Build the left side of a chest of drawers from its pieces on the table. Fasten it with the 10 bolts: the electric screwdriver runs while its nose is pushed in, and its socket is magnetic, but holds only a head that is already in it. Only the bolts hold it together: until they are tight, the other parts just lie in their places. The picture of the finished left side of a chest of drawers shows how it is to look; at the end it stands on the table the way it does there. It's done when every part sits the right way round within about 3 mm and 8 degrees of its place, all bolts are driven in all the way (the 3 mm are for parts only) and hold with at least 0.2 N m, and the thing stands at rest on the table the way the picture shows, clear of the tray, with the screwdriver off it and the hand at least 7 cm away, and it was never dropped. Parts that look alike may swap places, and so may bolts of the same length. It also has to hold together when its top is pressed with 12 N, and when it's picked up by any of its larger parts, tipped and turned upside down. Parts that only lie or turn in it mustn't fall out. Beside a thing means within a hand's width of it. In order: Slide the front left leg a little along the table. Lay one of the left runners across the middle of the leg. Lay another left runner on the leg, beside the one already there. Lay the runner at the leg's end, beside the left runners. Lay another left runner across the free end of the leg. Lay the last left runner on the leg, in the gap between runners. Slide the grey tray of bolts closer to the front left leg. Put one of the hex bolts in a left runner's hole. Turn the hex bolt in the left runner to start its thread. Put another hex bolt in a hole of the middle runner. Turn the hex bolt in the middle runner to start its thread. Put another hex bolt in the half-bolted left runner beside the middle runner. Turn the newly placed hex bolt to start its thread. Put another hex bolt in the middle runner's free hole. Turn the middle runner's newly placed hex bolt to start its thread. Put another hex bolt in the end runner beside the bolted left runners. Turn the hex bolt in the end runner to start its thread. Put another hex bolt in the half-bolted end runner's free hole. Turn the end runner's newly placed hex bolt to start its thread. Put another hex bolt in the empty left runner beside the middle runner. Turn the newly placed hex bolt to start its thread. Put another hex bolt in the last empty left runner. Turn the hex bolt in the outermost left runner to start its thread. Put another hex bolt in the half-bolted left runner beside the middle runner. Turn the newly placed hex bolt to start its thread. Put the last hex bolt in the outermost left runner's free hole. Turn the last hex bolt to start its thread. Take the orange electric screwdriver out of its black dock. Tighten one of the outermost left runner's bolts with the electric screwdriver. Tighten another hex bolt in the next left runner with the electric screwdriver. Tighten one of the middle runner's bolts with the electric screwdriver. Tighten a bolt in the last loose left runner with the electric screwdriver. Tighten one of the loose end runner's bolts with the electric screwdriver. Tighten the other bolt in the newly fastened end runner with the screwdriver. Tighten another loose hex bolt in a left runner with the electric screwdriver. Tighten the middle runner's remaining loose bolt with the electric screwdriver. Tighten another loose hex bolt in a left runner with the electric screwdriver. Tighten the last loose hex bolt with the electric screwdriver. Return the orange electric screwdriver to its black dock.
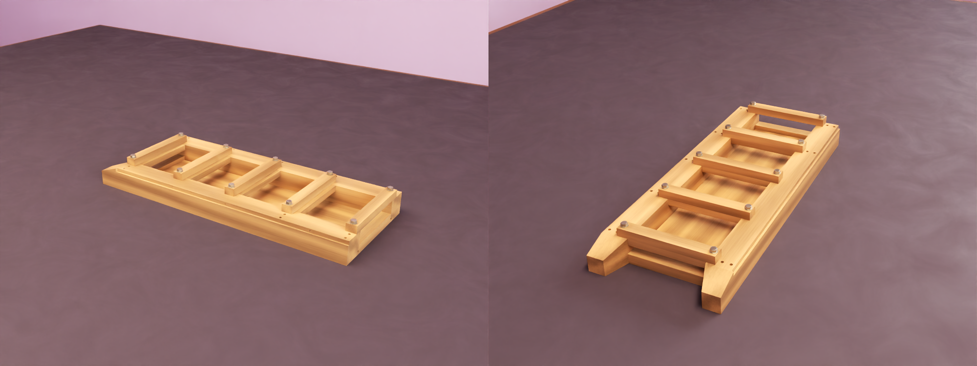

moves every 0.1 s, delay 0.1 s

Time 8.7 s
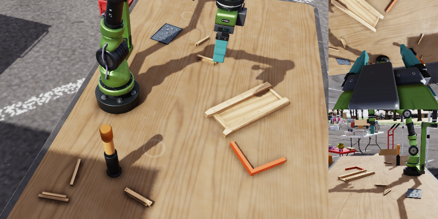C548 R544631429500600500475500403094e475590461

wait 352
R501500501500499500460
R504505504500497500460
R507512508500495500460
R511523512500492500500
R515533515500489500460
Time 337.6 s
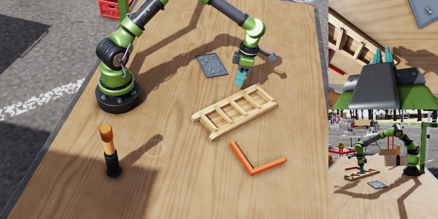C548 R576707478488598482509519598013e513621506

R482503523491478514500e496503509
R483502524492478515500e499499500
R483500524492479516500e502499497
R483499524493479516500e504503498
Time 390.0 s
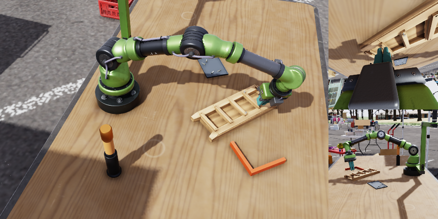C548 R594707449487589544402494483006e528638438

R501504499
hold
hold
hold
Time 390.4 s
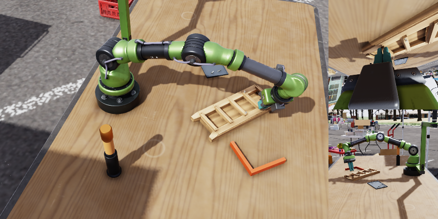C548 R595708448487588546402494483006e528639438

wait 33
R500501499
hold
R500502499
R500503500
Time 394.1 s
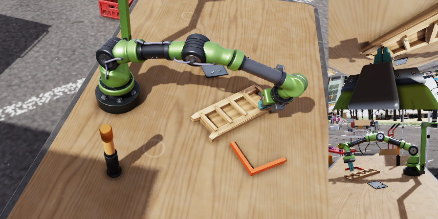C548 R595709448487588545402494483006e528639438

R500503500
R499503500
R500503500
R500503500
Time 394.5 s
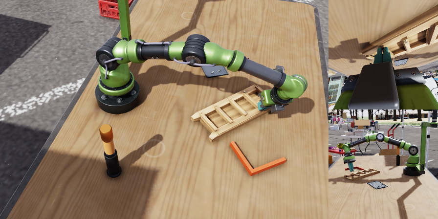C548 R595710448487588545402494483006e528640438

hold
hold
hold
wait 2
Re501500504
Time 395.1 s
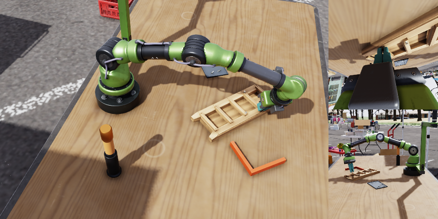C548 R595711448487588545402494483006e528640438

hold
hold
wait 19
R500501500
R501502501
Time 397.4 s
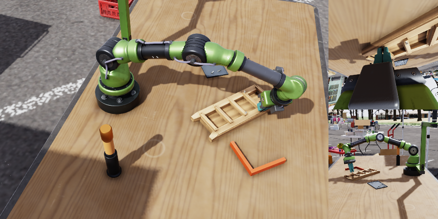C548 R595711448487588545402494483006e529640439

R501502501
R500503500
R500503499
R500503500
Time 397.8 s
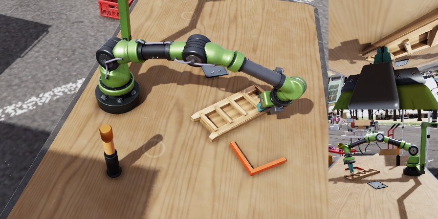C548 R595712448487588545402494483006e529641439

hold
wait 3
Re502500504
hold
hold
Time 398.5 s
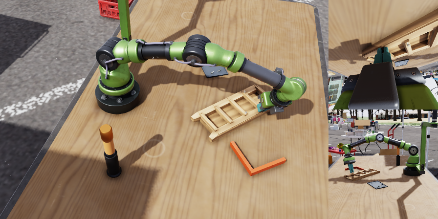C548 R595712448487588546402494483006e529640440

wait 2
R500501500
R500499500
R499499499
hold
R499500499
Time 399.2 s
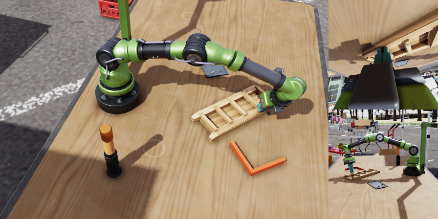C548 R595712448487588545402494483006e529640440

R499501500
hold
R500502500
hold
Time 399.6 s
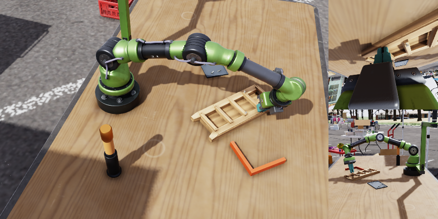C548 R595712448487588546402495483006e529640440

hold
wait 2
Re502500505
hold
hold
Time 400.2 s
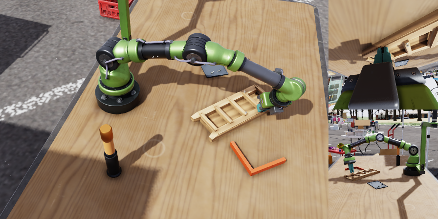C548 R595712448488588546402495483006e530640441

hold
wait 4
R499501500500499500516
hold
hold
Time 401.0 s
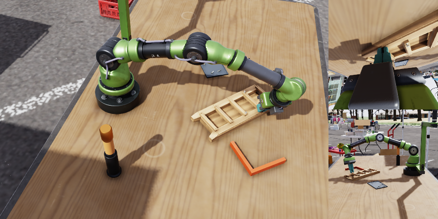C548 R595712448487588546402495483010e530640441

R500501500
hold
hold
R500499500
R500497500
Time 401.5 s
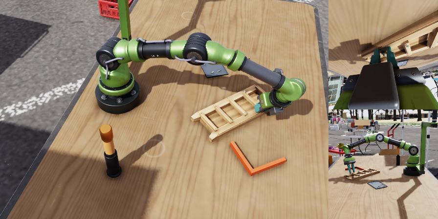C548 R594712448487588546402495483022e530640441

R500493500
R501489500
R501488500500496498500
R500490500500487493500
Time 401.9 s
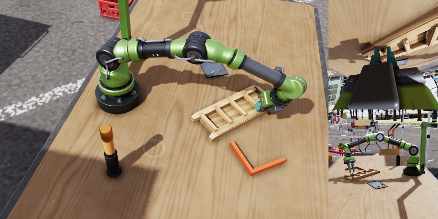C548 R595709448487588546402495482022e529639441

R499493501500476488500
R499496501500465483500
R500499501500458480500
R500500501500454479500
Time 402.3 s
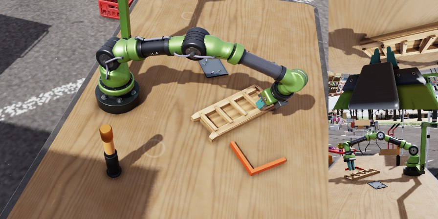C548 R595706448488591540419514444022e528635441

R500500501500453480500
R500500501499452481500
R499500501499452482500
R500499501499451483500
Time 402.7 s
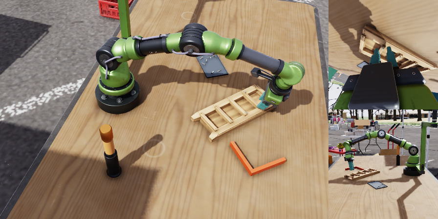C548 R595707448490594532473528408022e526632441

R500500502499451484500
R500500502498451485500
R500500501498450486500
R500500501497450488500
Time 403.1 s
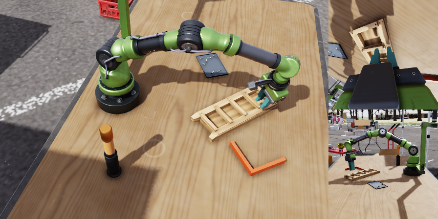C548 R595706449493597522557522421022e524628440

R500500501497450489500
R500500501497450490500e497498496
R500500500496449491500
R499500501496449492500
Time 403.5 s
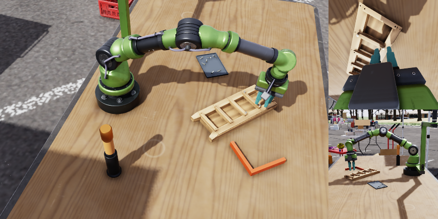C548 R595706450496599513598507483022e522627439

R500499502496450494500
R500500502495450495500
R499501501495454496500
R499501500496464497500
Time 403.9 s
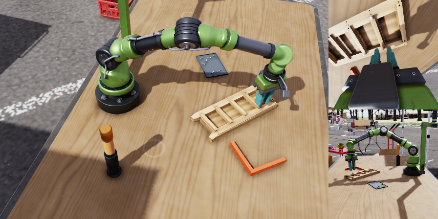C548 R594706450498600504583500555022e521625439

R500501500497476498500
R500501500499488499500
R500501500500496500500
R500501500
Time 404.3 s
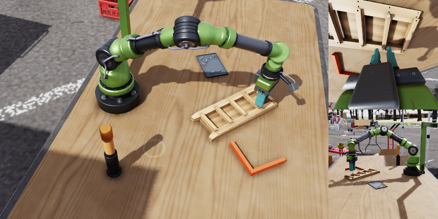C548 R594707450500600500563500578022e521625439

R500501500500500500500
R500500500
hold
hold
hold
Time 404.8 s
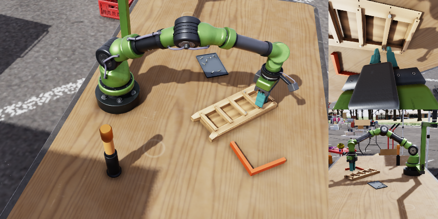C548 R594707450500600500562500578022e521625439

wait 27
R500501500
R501504500
R501507499
R500507500
R500506500
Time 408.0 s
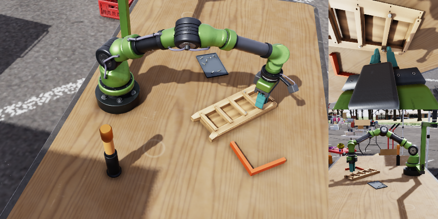C548 R594709450500600500562500578022e522626439

R500505500
R500503500
hold
hold
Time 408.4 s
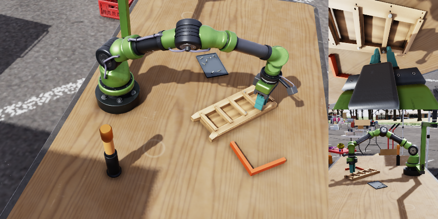C548 R594711450500600500562500578022e522627439

R500500500500500500494
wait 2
R500500500500500500494
hold
R500500500500500500497
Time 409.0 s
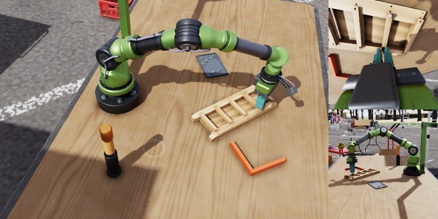C548 R594711450500600500562500578011e522627439

hold
R500500500500500500497
hold
hold
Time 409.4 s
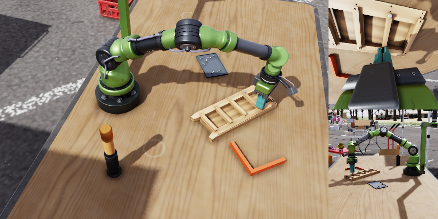C548 R594711450500600500563500578006e522627439

hold
R500501500
hold
R500502500
R500502501500503500500e500502497
R500502501500520500500
R500502501500538500500
R500502500500546500500
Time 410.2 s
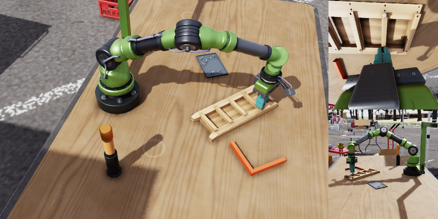C548 R594711450500600500582500557006e522626439

R500502500500548500500
R500502500500548500500
R500502500500548500500
R500502500500548500500
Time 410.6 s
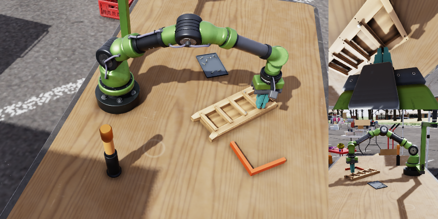C548 R594711450500600500599500489006e522625443

R500502500500549500500e501499504
R500503500500549500500
R500503500500548500500
R501502500500548500500
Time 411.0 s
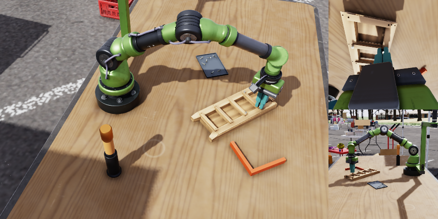C548 R594711450500600500567500426006e523624445

R501502500500548500500
R500502500500548499500
R500502500500548499500
R500502500500548500500
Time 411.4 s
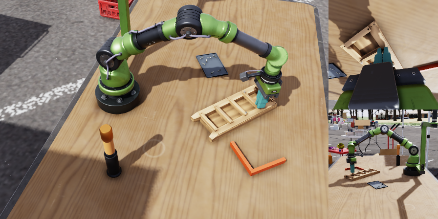C548 R594711450500600500502500400006e523622449

R500502500500548500500
R500502500500548500500
R500502500500548500500
R500502500500548500500
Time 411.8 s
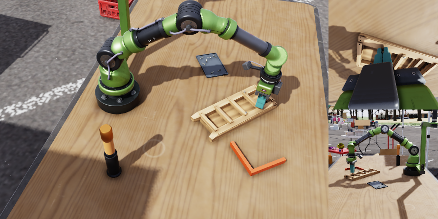C548 R594711450500600500436500424006e523621453

R500502500500548500500e502500506
R500502500500548500500
R500502500501548500500
R500502500501548500500
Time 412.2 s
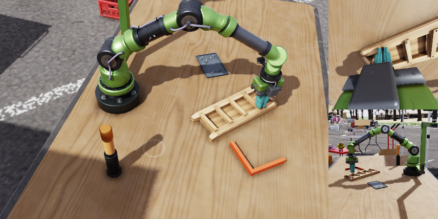C548 R594711450500600500401500485006e524621457

R500502500500548500500
R500502500500548500500
R500502500500548500500
R500502500500548501500
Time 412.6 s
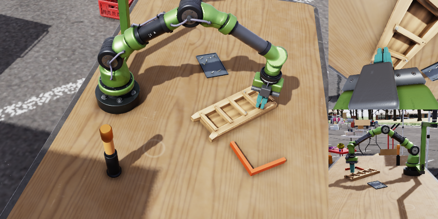C548 R594711450501600500416500554006e524621462

R500502500500548501500
R499502500500548500500
R499502500500548500500
R500502501500549500500
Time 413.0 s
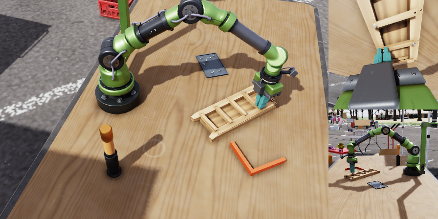C548 R594711450500600500472500596006e525621467

R500502501500545500516
R500502501500528500500
hold
hold
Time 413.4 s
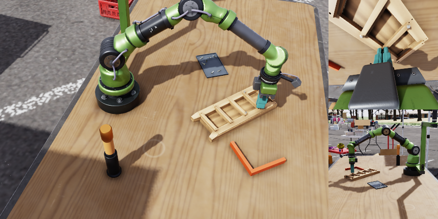C548 R594711450500600500515500599017e526622470

R500500500
hold
hold
hold
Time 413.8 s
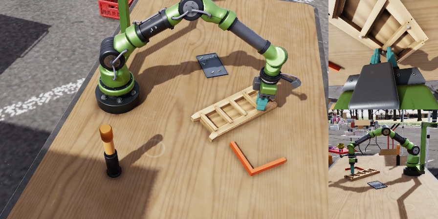C548 R594711450500600500515500599022e526622470

hold
hold
hold
hold
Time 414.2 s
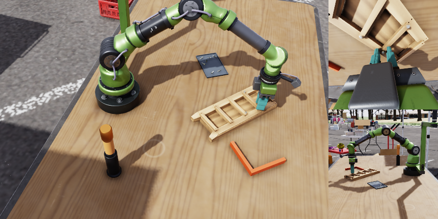C548 R594711450500600500515500599022e526622470

hold
hold
hold
hold
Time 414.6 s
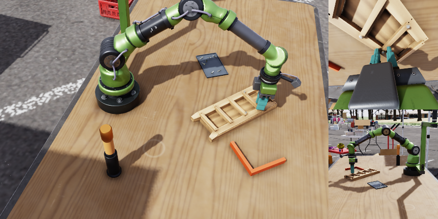C548 R594711450501600500515500599022e526622470

hold
hold
hold
hold
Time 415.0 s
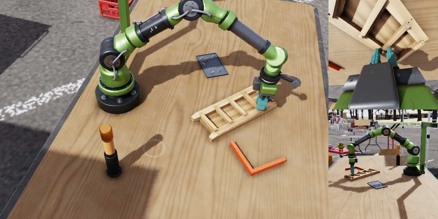C548 R594711450500600500515500599022e526622470

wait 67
R500498500
R500495500
R500490500500499500500
R499486501500498500491e495493496
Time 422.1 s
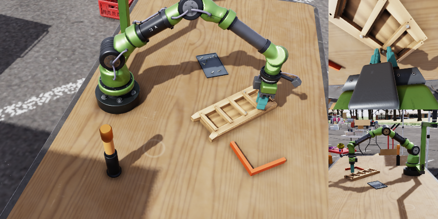C548 R594709450500600500514500599022e525621470

R497485503501493500500
R495486505503487499500
R493489508504481498500
R492493510504476498500
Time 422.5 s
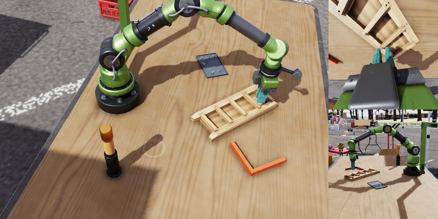C548 R592703453502600504496496600013e521616468

R491496512504472497500
R491498512505471496500
R491499513505471496500
R490500514504471495500
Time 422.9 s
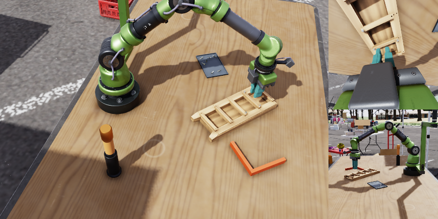C548 R589702458504599512454491588013e517612464

R491500515504471494500
R491501515505472494500
R492501515505472494500
R493500515504471493500
